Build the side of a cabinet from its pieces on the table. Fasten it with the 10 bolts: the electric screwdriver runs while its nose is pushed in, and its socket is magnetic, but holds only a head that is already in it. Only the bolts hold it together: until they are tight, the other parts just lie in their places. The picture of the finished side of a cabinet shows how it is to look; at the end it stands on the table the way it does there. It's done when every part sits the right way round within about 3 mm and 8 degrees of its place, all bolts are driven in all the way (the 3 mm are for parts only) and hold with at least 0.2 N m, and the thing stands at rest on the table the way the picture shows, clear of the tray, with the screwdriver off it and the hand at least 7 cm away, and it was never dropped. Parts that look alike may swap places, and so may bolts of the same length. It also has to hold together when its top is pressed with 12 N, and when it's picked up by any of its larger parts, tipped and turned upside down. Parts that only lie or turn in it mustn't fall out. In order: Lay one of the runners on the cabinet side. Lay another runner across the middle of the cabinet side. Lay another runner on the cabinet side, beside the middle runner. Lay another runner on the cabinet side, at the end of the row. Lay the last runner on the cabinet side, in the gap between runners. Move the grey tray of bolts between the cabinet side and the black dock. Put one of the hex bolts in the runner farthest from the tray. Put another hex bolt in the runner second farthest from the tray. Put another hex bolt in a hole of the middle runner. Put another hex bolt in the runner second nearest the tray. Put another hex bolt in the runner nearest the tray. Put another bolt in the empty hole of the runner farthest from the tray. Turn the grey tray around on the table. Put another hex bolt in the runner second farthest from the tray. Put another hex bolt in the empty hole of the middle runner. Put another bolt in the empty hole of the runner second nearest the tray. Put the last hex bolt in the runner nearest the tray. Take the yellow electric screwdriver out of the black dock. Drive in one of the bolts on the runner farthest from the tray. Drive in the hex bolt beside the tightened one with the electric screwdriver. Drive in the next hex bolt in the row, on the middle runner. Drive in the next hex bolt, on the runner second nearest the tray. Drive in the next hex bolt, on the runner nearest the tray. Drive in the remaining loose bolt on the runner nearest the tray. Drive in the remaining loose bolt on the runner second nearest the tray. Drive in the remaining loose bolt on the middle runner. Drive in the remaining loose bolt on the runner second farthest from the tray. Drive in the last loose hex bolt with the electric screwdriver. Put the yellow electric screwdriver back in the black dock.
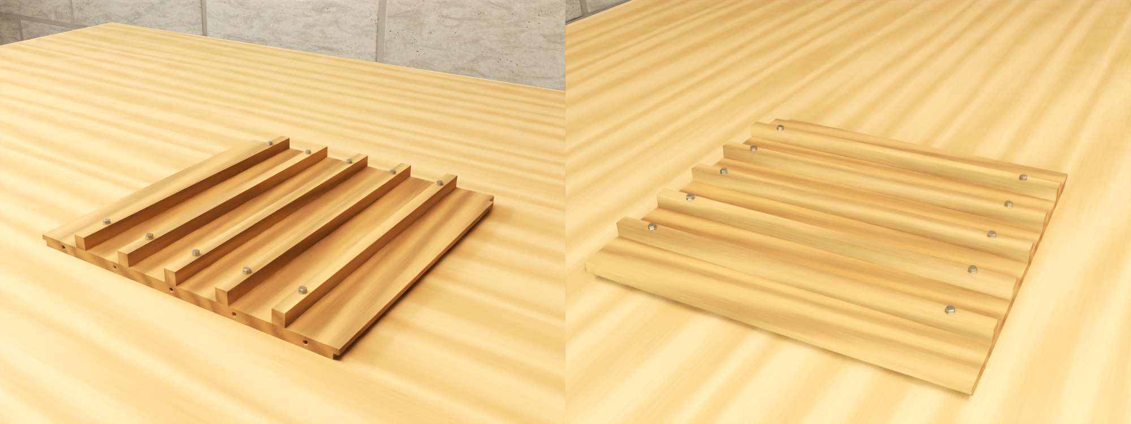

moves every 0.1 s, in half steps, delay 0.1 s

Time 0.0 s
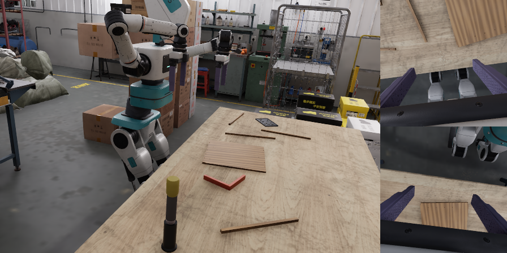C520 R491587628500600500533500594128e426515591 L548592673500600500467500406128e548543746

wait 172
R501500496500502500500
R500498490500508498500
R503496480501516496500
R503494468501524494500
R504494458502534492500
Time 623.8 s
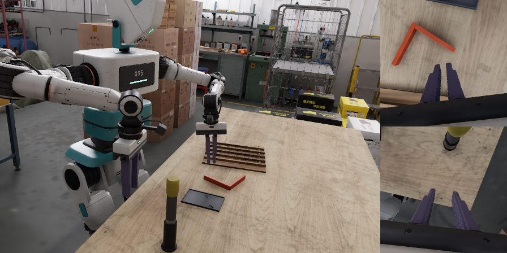C520 R466625452499600500477500403038e392546447 L535651557509597478400508495013e539581646

L492500412464492498500
L492498412464490498500
L491498414463490500500
L491500414463492500500
L492500412464492498500e485544476
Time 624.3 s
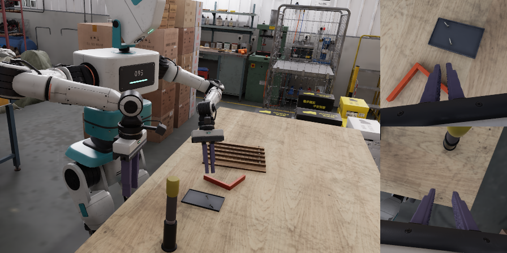C520 R466625452499600500477500403038e392546447 L532650533513584448401505484013e537590642

L493506416466492496500
L493516431472492498500
L495526450480494499500
L498532471486498499500
L501536488
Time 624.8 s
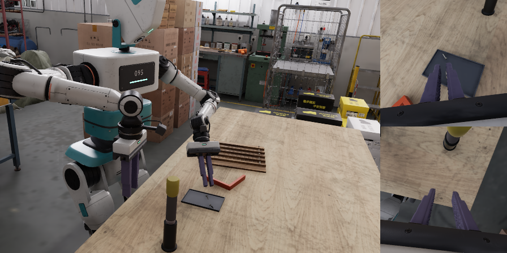C520 R466625452499600500477500403038e392546447 L530653513518567428403501477013e532603635

L500532498498498500500
L500522500
L500510500
hold
hold
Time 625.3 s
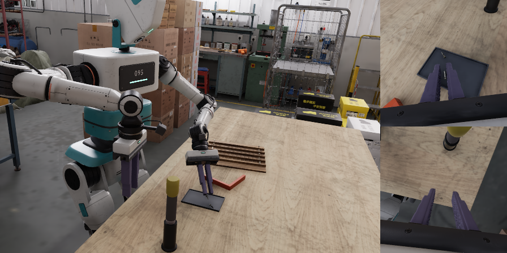C520 R466625452499600500477500403038e392546447 L530660511519564426403500476013e529607634

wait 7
L500502500
L500506500
L500510500
L500508500
L500504500
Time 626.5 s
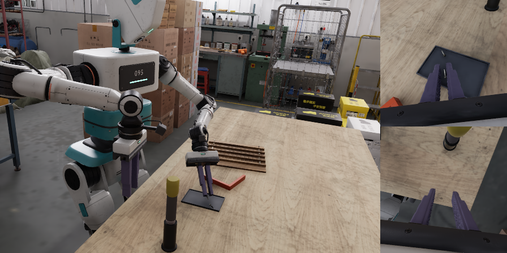C520 R466625452499600500477500403038e392546447 L530662511519565426403500476013e529608634

L500502500
L500504500
hold
L500504500
hold
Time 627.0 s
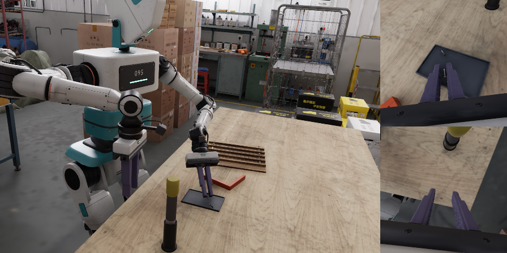C520 R466625452499600500477500403038e392546447 L530662511519564426403500476013e529608634

L500504500
L500504500
hold
L500506500500500500500
L502508500
L500500502
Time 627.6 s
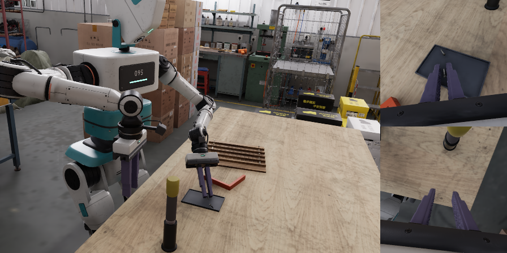C520 R466625452499600500477500403038e392546447 L530663511519564425403500476013e528609634

hold
hold
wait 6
L502500500
L502502500500500500487
hold
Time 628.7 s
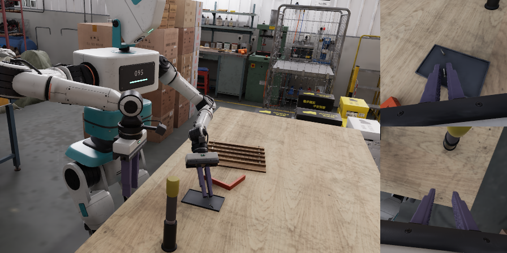C520 R466625452499600500477500403038e392546447 L530663511519564426403500476013e528608635

L500502500
hold
hold
hold
hold
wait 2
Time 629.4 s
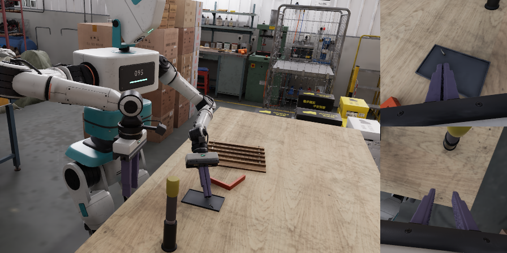C520 R466625452499600500477500403038e392546447 L530663511519564425403500476002e528609634

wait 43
L500498500
L501486504502500500500
L502472511506502499500
L501466523512504501500
L501470541518506502500
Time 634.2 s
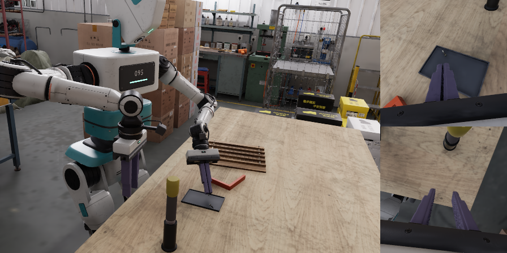C520 R466625452499600500477500403038e392546447 L531659513518567428403501477002e530606635

L503478558526508502500
L505486569533508501500
L508490574535508500500
L507492576535508500500
L507492577536510502500
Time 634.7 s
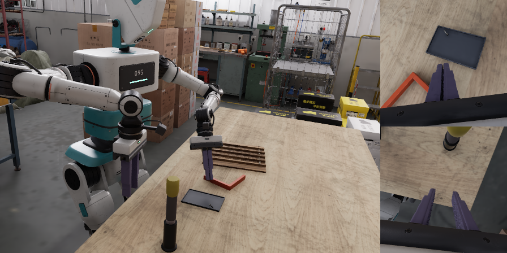C520 R466625452499600500477500403038e392546447 L532654530514583447401506484002e536594639

L507494577536510502500
L507496577536508502500
L507496577537508500500e511466498
L505494577537508500500
L505494577537508500500
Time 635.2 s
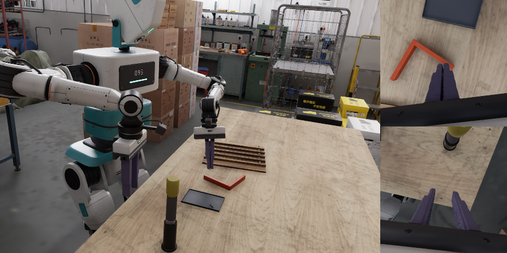C520 R466625452499600500477500403038e392545447 L534652551509597476400508495002e540584641

L505496577536508502500
L507496577536508502500
L508496580537510500500
L508496582537510500500
L508494580536508502500
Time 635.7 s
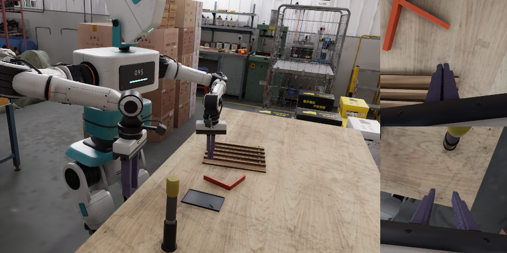C520 R466625452499600500477500403038e392545446 L535651573508599509400507506002e541579641

L511494578537508500500
L509496576535508500500
L508498572533508499500e505488495
L508504565531508501500e506482491
L506510553526506502500e505484489
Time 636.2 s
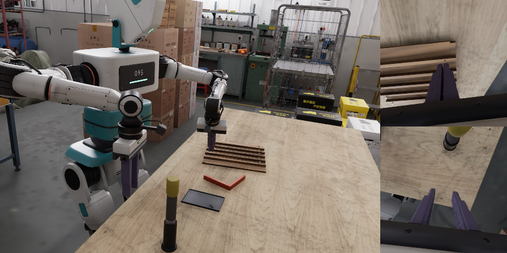C520 R466625452499600500477500403038e392546447 L537650592509593537401503515002e542576641

L506520536518504500500e505486487
L503526521510502500500
L502524509e502500492
L500518502500500500500
hold
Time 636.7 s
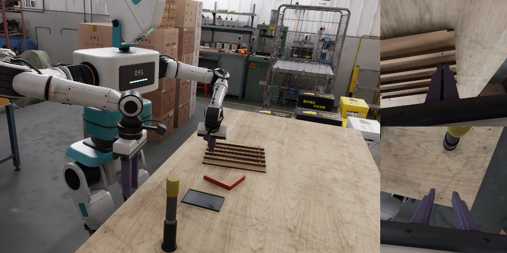C520 R466625452499600500477500403038e392545447 L538656601509586550402500518002e543574638

hold
hold
hold
hold
hold
L500502500
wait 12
L500500508
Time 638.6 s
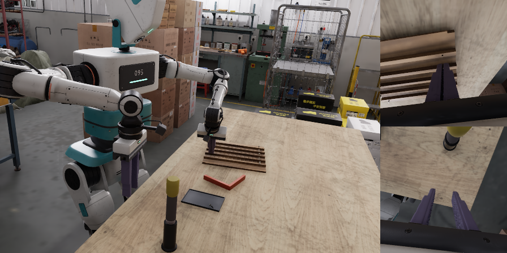C520 R466625452499600500477500403038e392545447 L538656601509586550402500518002e543574638

L498502516
L499506520
L499510520
L501510515
L501510506
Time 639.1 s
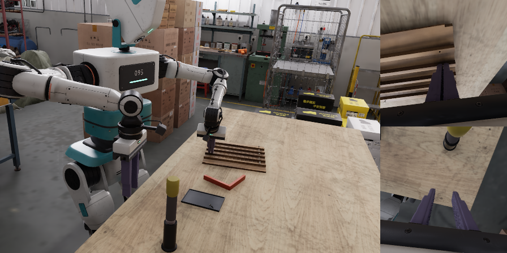C520 R466625452499600500477500403038e392545447 L538658605509586550402500518002e542574642

hold
L500502498
hold
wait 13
L502502499
hold
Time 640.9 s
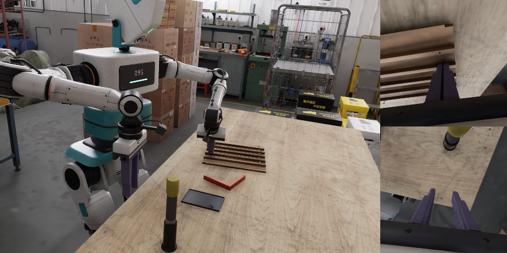C520 R466625452499600500477500403038e392545447 L538659606509586550402500518002e542575642

hold
hold
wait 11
L500502500
L500504500
L500506500
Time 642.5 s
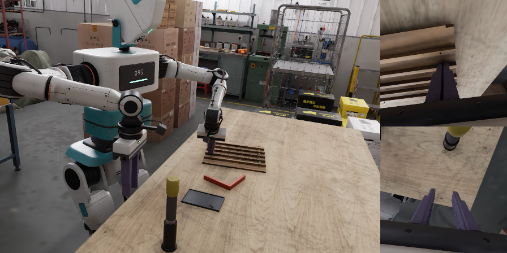C520 R466625452499600500477500403038e392545447 L539659605509586550402500518002e542575642

L500506498
L500504500
L500502500
hold
hold
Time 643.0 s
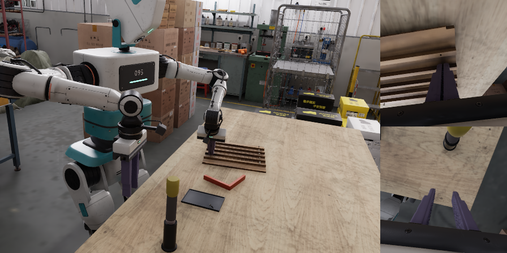C520 R466625452499600500477500403038e392545447 L539660605509586550402500518002e542575641

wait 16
L500500500500500500514
L500500500500500500511
hold
hold
hold
hold
hold
hold
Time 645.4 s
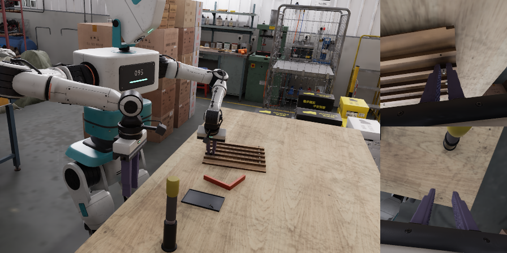C520 R466625452499600500477500403038e392545447 L539660605509586550402500518013e542575641

hold
hold
hold
hold
hold
